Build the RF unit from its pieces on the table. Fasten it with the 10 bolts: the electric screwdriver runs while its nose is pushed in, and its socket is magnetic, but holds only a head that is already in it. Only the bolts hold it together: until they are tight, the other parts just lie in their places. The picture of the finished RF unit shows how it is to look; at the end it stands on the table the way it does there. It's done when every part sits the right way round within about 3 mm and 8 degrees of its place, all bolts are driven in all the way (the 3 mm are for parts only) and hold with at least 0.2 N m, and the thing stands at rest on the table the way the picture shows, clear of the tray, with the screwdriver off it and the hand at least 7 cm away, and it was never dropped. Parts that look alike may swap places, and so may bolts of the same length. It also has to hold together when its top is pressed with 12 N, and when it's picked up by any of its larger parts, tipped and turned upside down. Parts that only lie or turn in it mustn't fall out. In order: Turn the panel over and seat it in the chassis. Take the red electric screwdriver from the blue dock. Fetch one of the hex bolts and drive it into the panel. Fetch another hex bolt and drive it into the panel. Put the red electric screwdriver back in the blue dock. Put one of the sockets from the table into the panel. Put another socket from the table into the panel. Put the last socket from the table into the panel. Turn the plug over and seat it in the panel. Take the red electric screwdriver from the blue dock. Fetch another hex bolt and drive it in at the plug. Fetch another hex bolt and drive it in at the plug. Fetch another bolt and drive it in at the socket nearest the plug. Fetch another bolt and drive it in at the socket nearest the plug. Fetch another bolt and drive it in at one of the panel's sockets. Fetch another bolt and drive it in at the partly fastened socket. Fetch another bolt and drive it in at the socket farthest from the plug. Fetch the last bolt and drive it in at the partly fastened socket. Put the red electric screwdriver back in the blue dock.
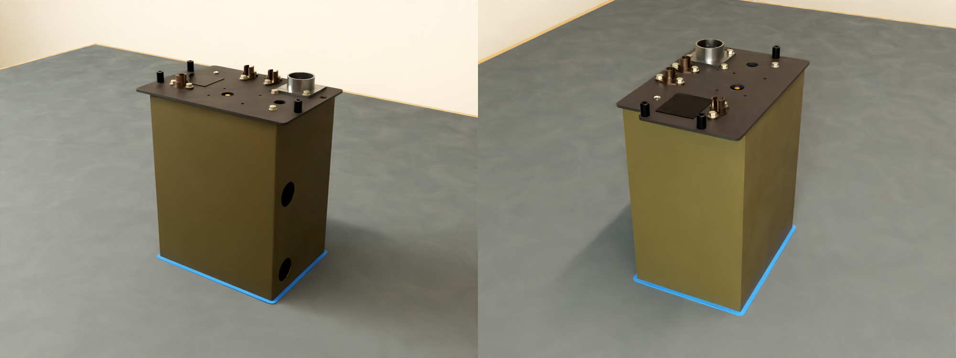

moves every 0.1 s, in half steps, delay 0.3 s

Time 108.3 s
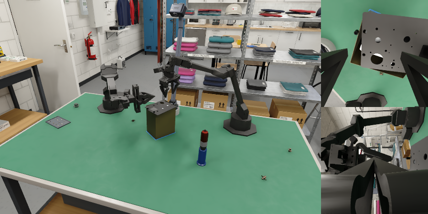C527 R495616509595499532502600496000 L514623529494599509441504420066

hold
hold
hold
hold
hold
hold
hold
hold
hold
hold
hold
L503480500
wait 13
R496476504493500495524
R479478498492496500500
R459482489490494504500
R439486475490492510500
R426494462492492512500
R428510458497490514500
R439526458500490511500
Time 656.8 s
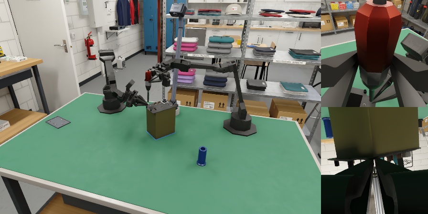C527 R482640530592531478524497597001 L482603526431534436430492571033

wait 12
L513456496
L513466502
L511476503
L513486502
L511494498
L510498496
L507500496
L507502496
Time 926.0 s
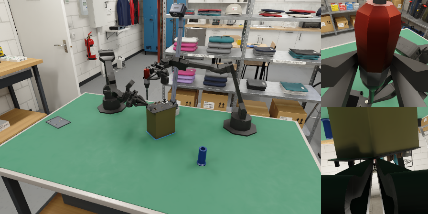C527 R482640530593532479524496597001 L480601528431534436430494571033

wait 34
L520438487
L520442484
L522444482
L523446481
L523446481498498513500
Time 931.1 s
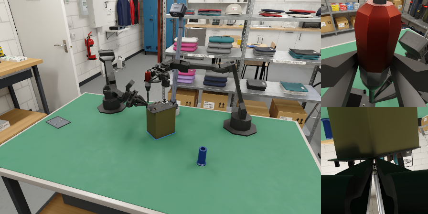C527 R482640530593531479524495597001 L482604527431533435430493571033

L513454496
L513454499
hold
hold
hold
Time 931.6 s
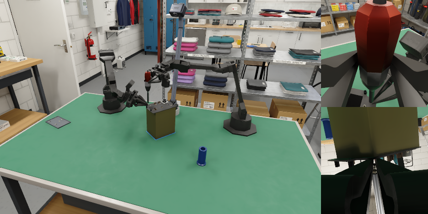C527 R482640530593531479524495597001 L482604526431533435430493571033

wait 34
L513462502
L514470503
L514480503
L514490501
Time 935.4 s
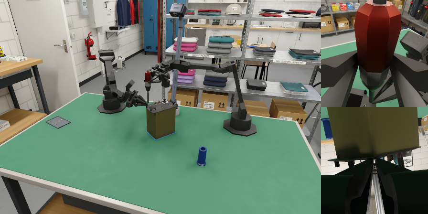C527 R482640530593531479524495597001 L482604526432533435429493571033

L511498498
L510500496
L509502497
L509504497
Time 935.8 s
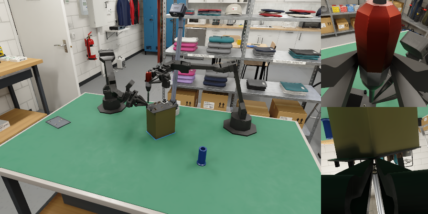C527 R482640530593531479524495597001 L483605526431531435430491571033

L506506497
L506504497
hold
L501504499
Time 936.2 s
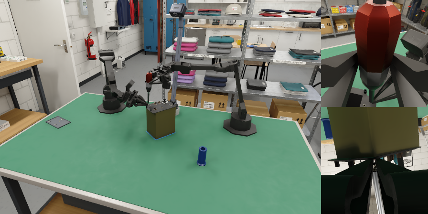C527 R482640530593531479524495597001 L483606526430529435430491571033

L500496497
L499482499
L495472507
R501484499497500497500 L506466497500500508500
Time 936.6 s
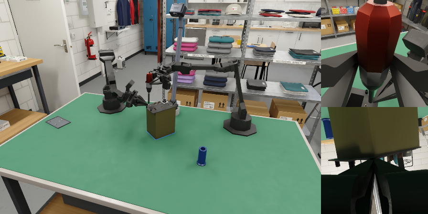C527 R482640530593531479524495597000 L484606525431529434430492570033

hold
hold
hold
L507468499
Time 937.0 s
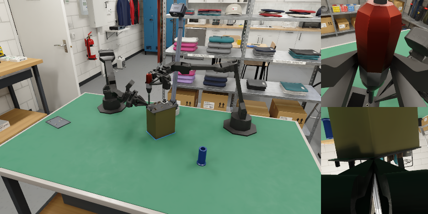C527 R482640530593531479524495597000 L483607525431531434429492570033

hold
R504484499
hold
hold
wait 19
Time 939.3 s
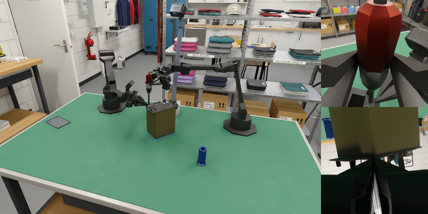C527 R482640530593531479524495597000 L483607525431530434429492570033

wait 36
R500472497494500497500 L506460497
R490448495492500494500 L502442493501502504500
R479428495490502493514 L499424490
R465426500490502493509 L499414487501500504500
R457438504 L501418486
R459452506494502497500
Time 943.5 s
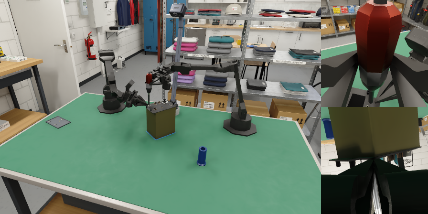C527 R482640530593532479524495597000 L483607525431530434430493571033

R466464507
R479472506
R488476505
hold
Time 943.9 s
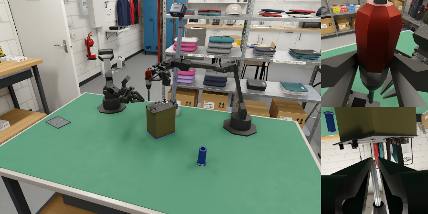C527 R477633530593529478524497597008 L483600524431532435430494571033

hold
hold
hold
hold
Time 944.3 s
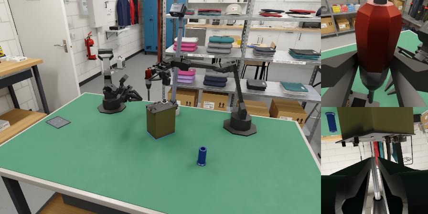C527 R474631531593530478525496597008 L483600524432533435430493571033

hold
hold
hold
hold
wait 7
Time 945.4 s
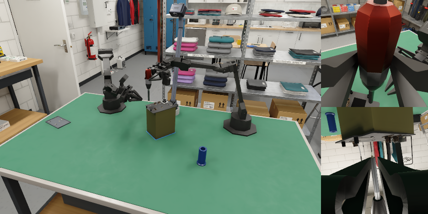C527 R474631531593530478525496597008 L483600524432533435430493571033

hold
hold
hold
hold
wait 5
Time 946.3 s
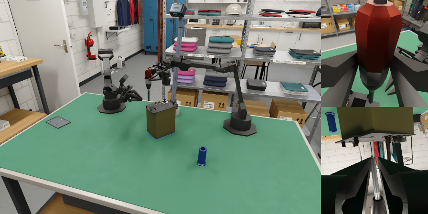C527 R474632531593530478525496597008 L483600524432533435430493571033

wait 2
R490482498492498500500 L511452498498502510500
R475488491481494506500 L529438508498508510500
R452496484471490516500 L550428519502510511500
R426508479462486527500 L574420524512502516500
R403522478459482535500 L584420526515496519500
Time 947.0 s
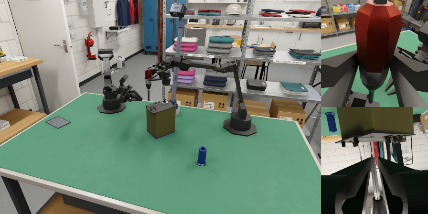C527 R474632531593530478524496597008 L483600524431533435430493571033

R387534482460480540500 L581438528506494516500
R376542484463478543500 L570456525494498508500
R372544488469478543500 L553468519487502507500
R369544491474480543500 L539472516
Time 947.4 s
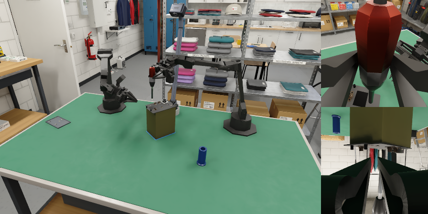C527 R465634530590538479516514598008 L489597526430534437430489571033

R369544494479480542500 L528474510
R366542496480482540506 L522474506
R366540499483482540500 L518472508498504510500
R364538501486484538500 L517470506
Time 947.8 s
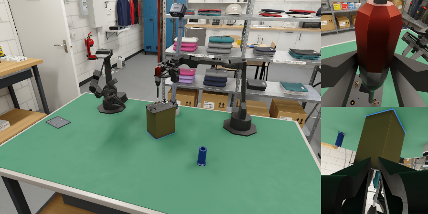C527 R445643528582555482499533595008 L496598530431533436430491571033

R364538503489484538500
R364536506492486538500
R362534508493486537500
R362532508493488537500
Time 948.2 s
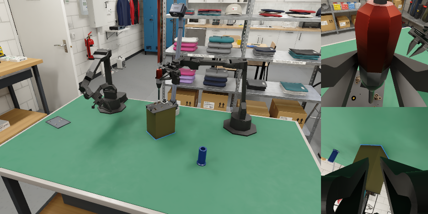C527 R425651529570570485482538591014 L498602531431533436430492571033

R361532509494488535500
R360530510494488535500
R357530510494488535500
R354528513494488535500
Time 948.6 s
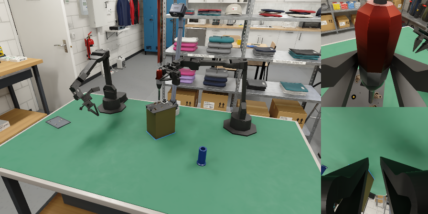C527 R404658531556582488467536587014 L498603531431534436430493571033

R354528516496490534500
R355524520497488535500
R356522522499488534500
R356520524499486534500
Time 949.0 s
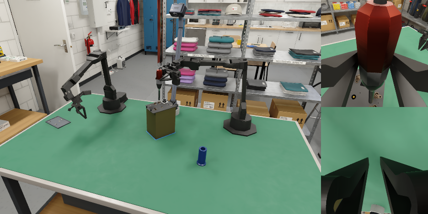C527 R383665534542590490455530584014 L498603531431534436430493571033

R357518529499486534500
R356516530499486534500
R357514532499486534500
R362514530500484533500
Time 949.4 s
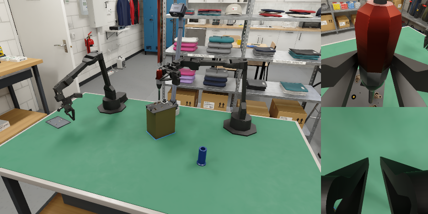C527 R362670538527596493445521581014 L498603531431534436430493571033

R372510529500484530500
R386510527500486527500
R403508525501488524500
R424514521501492518500
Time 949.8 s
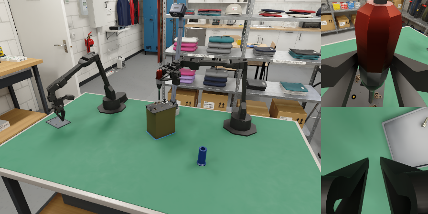C527 R341675544511599495435511576014 L498603531431534436430493571033

R451522515
R476524509501498507500
R489516502
hold
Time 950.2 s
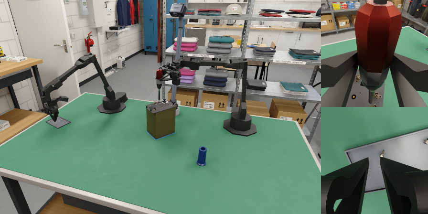C527 R326678549500600498429502571014 L498603531431534436430493571033

hold
R496496498499500501500
hold
hold
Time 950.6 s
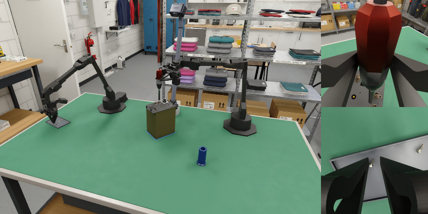C527 R324682550498600499429500570014 L498603531431534436430493571033

R496492498
hold
hold
hold
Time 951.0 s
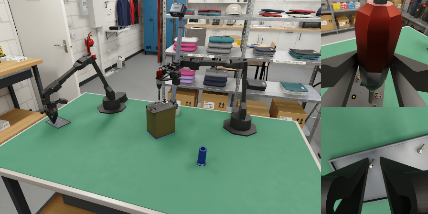C527 R324683550498600499429500570014 L498603531431534436430493571033

hold
hold
hold
hold
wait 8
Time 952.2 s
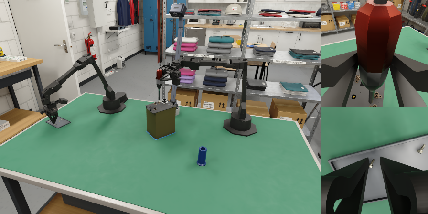C527 R324683550498600499429500570014 L498603531431534436430493571033

hold
hold
hold
hold
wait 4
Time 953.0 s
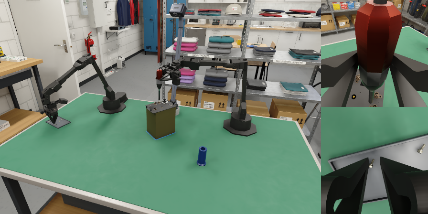C527 R324683550498600499429500570014 L498603531431534436430493571033

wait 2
L514452503
L517454503
L517456506
L517458506
L517460506
L515462505
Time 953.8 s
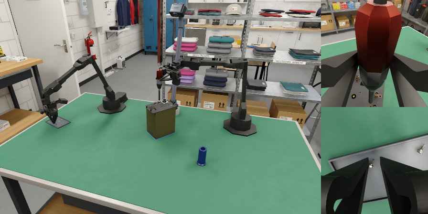C527 R324683550498600499429500570014 L498603531431533436430492571033

L514462501
L513460496
L512460495
L512460495
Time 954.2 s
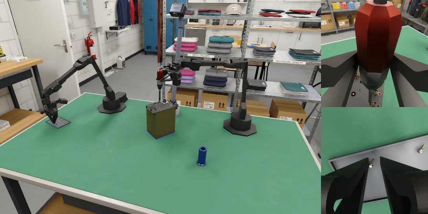C527 R324683550498600499429500570014 L499604532431533436430492571033

L513462499
L515464502
L514462506
L512460508
